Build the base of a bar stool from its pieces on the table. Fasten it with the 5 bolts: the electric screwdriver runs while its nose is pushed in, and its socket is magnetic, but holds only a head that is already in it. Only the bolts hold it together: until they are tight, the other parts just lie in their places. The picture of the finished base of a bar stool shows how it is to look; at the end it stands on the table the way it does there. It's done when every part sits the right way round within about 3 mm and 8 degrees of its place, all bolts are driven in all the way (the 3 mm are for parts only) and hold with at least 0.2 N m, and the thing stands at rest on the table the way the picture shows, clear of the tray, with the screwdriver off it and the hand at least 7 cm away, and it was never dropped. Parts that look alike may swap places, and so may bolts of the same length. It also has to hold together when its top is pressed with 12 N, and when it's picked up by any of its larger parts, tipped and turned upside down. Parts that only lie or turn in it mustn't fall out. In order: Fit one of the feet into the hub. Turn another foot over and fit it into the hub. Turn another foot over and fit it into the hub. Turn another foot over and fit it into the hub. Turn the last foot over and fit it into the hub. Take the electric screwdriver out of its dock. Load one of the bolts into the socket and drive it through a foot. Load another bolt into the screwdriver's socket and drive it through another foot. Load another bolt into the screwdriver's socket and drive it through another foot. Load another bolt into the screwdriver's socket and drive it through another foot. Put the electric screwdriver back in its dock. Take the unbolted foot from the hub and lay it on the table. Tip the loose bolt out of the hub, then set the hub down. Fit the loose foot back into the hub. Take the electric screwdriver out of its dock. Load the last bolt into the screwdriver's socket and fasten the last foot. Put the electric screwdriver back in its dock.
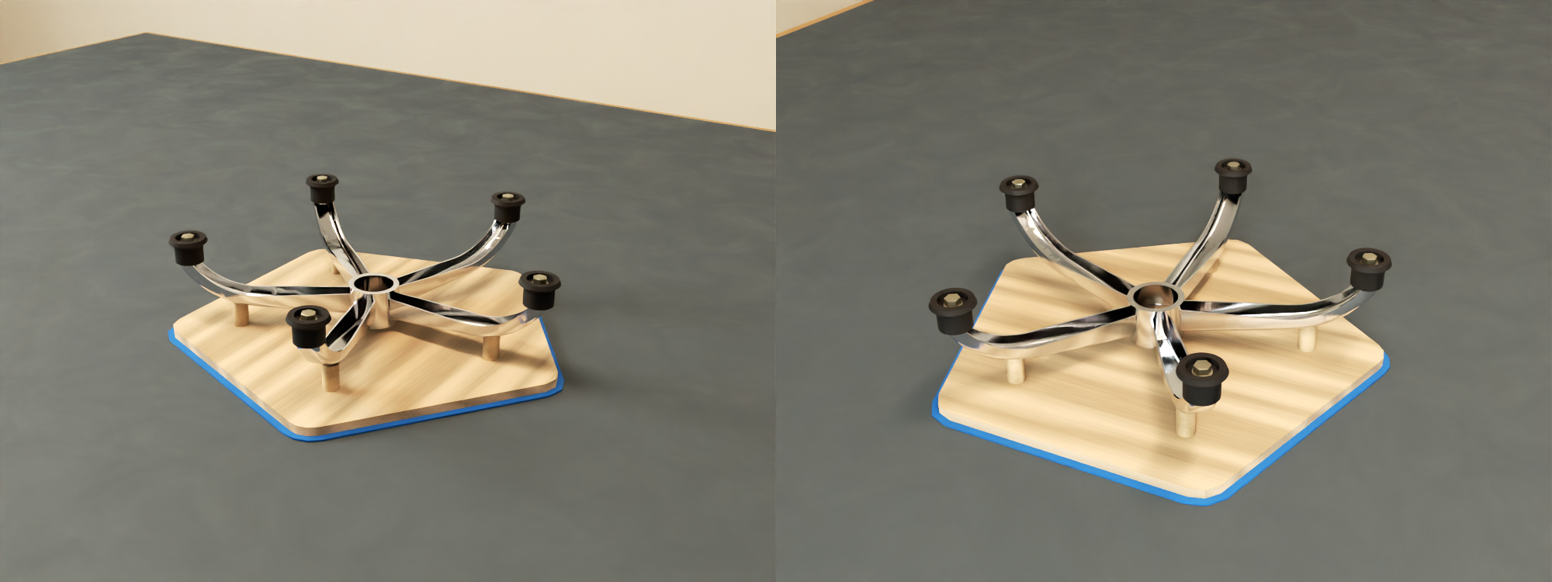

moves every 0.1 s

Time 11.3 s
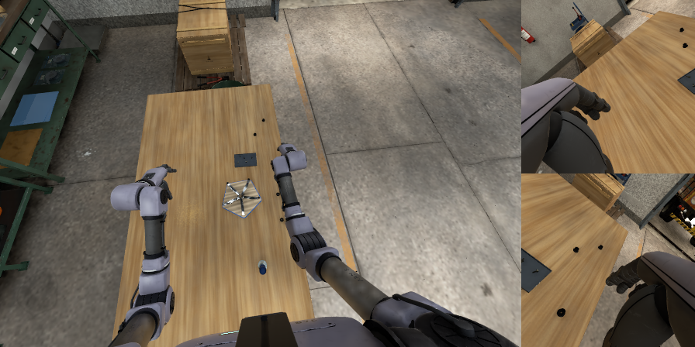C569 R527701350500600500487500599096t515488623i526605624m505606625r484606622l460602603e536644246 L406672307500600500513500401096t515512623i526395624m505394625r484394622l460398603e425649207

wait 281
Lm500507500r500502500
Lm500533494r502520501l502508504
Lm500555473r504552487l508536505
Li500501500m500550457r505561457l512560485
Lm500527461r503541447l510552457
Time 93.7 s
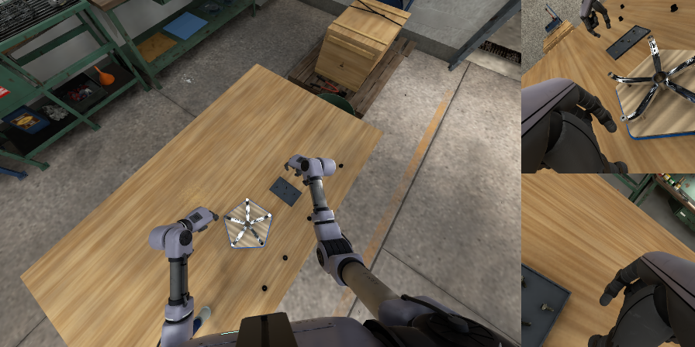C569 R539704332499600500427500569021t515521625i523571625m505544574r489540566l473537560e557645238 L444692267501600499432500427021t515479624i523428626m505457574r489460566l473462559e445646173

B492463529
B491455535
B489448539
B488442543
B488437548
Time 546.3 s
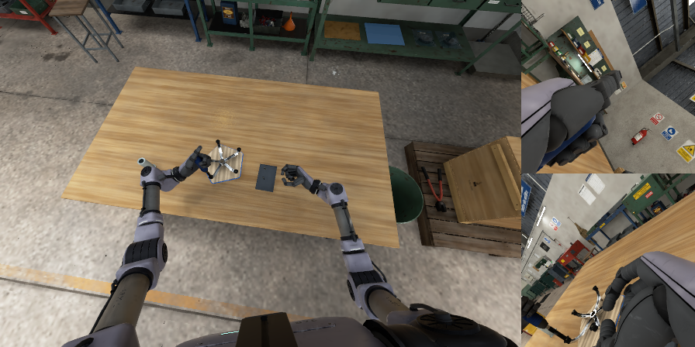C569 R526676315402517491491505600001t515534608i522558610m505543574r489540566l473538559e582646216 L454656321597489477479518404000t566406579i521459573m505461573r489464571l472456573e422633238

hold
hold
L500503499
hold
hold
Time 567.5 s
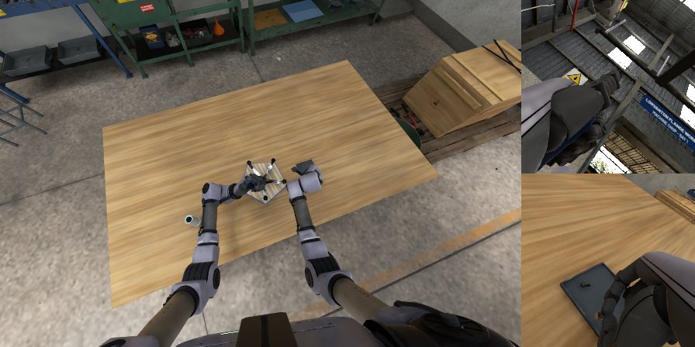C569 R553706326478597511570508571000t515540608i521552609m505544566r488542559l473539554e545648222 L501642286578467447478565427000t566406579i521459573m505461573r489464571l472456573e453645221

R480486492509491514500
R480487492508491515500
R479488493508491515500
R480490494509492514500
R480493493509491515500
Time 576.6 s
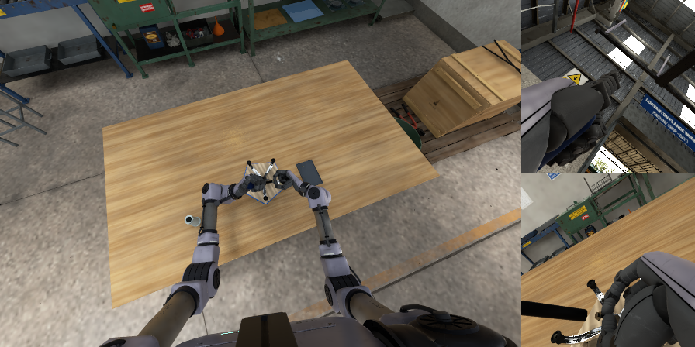C569 R512690312411545491495511599000t516540608i521552609m505544566r488542559l473539554e559649212 L501642286578467448479565427000t566406579i521459573m505461573r489464571l472456573e453645220

R496499502492484493500
R497498502494487495500
R498498500496493497500t502503499
R498497499
hold
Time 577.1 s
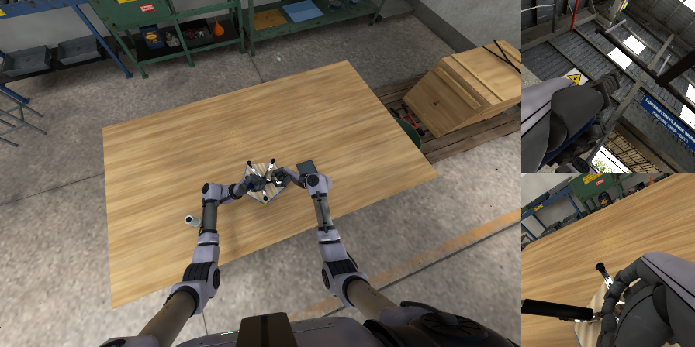C569 R511689311418550471479522595000t516540608i521552609m505544566r488542559l473539554e558648221 L501642286578467448479565427000t566406579i521459573m505461573r489464571l472456573e453645220

hold
hold
hold
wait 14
Rt501503499
hold
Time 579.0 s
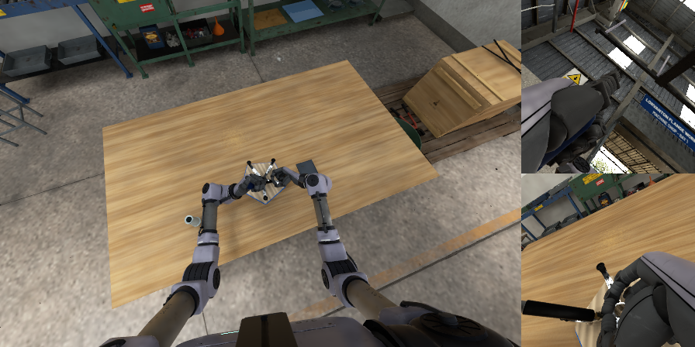C569 R511689312418550471479522595000t516540608i521552609m505544566r488542559l473539554e558648221 L501642286578467448479565427000t566406579i521459573m505461573r489464571l472456573e453645221

hold
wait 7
R500499499
hold
R499499499
R499498499
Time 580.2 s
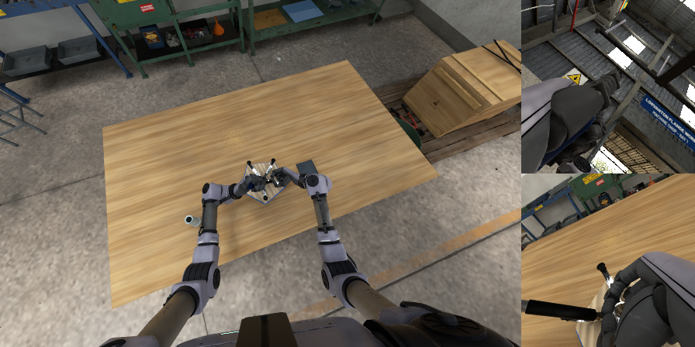C569 R511689311418550471479522595000t516540608i521552609m505544566r488542559l473539554e557648221 L501642286578467448479565427000t566406579i521459573m505461573r489464571l472456573e453645221

hold
R499499500
R499499500
R499499500500499500500
R500499500498496498500
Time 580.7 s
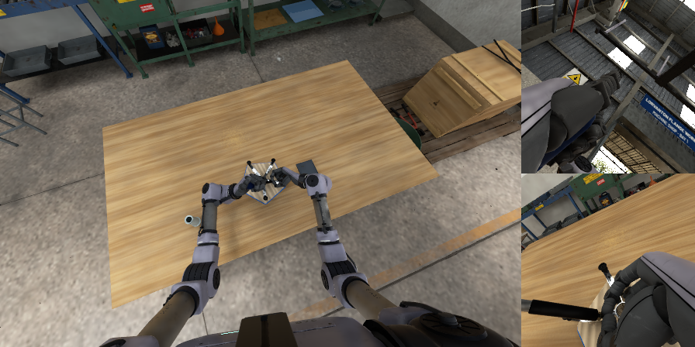C569 R510688311419550470478522595000t516540608i521552609m505544566r488542559l473539554e557648221 L501642286578467448478565427000t566406579i521459573m505461573r489464571l472456573e453645220

R501499500496493497500 L500500500
R501498501497494498500
R500499501500498499500
R500500500503505502500
R499500499506511505500i500495497
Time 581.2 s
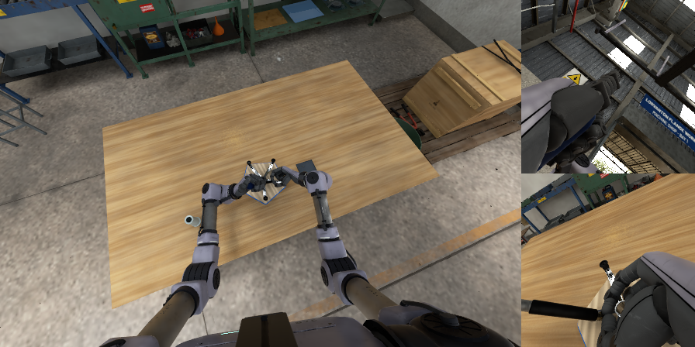C569 R511688311419550468477523595000t516540608i521552609m505544566r488542559l473539554e557648223 L500642286578467448478565427000t566406579i521459573m505461573r489464571l472456573e453646220

R499501498507512505500i500496497
R499501498505510504500
R500500500501503501500
R500499501497495498500
R500498502496493497500
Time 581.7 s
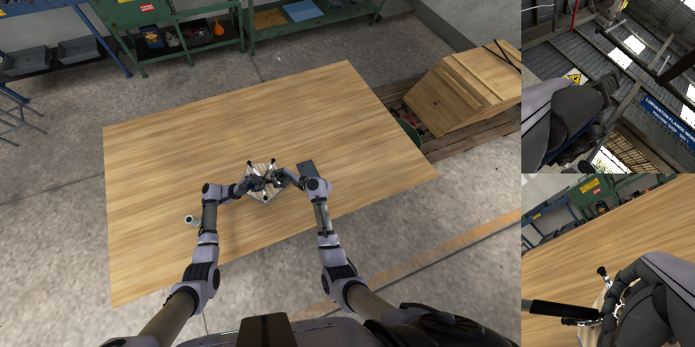C569 R510688311417549475482519596000t516540608i521552609m505544566r488542559l473539554e557649218 L501642286578467448479565427000t566406579i521459573m505461573r489464571l472456573e453645220

R500498501497495498500
R500499499499497499500
hold
hold
hold
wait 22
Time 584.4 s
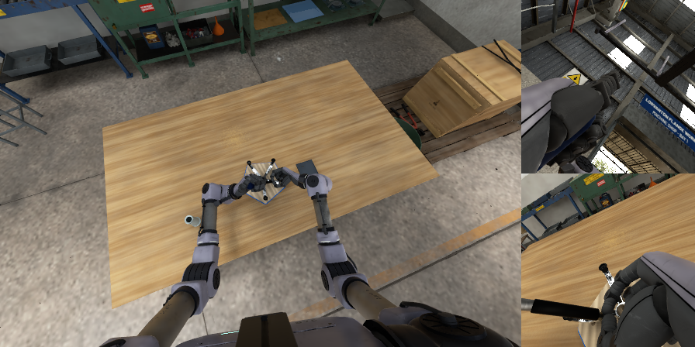C569 R510688311418550471479521595000t516540608i521552609m505544566r488542559l473539554e557648220 L501642286578467448479565427000t566406579i521459573m505461573r489464571l472456573e453645220

R499500501499498499500
R499500501498496498500t502503499
R500499501499499499500
R501499499503506502500
R501500498
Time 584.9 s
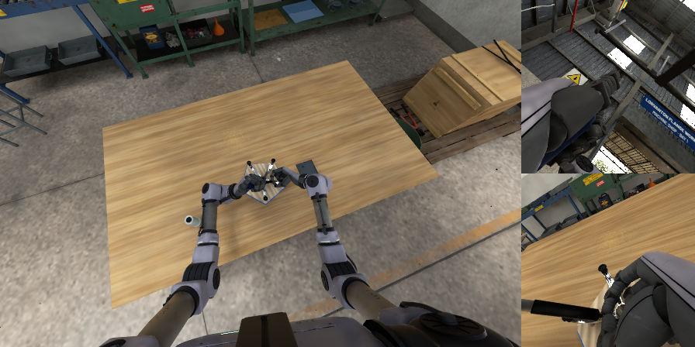C569 R510688311418550473481520596000t516540608i521552609m505544566r488542559l473539554e557649220 L501642286578467447479565427000t566406579i521459573m505461573r489464571l472456573e453646220

R500501499500501501500
R499499502499497499500
hold
hold
hold
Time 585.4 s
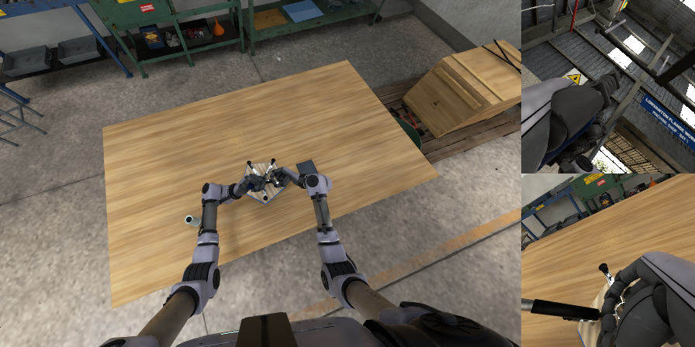C569 R510688311419550471479521595000t516540608i521552609m505544566r488542559l473539554e557648221 L501642286578467448479565427000t566406579i521459573m505461573r489464571l472456573e453645220

hold
hold
hold
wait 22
R499500501499499500500
R499500501498497499500
